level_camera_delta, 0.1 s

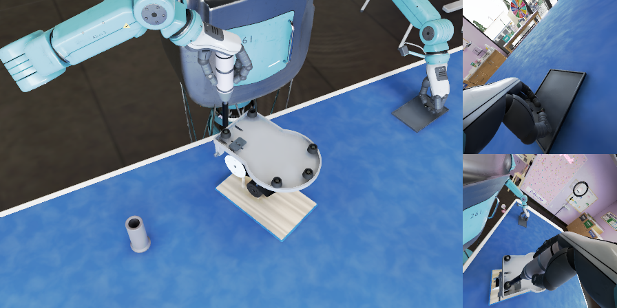R -14 613 694, 4 100 4, 99 -5 10, 27, tips 7 28 123, 25 68 125, 6 71 125. L 590 978 968, 0 100 0, -23 0 97, 7, tips 18 -31 106, 18 -62 107, 7 -44 73. Base. Camera 980, 0 78 63, 100 0 0

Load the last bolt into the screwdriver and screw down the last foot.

R500499500500500500485t504517496i499493498m500491497 L500485500500500500501t500500500i500500500m500500500
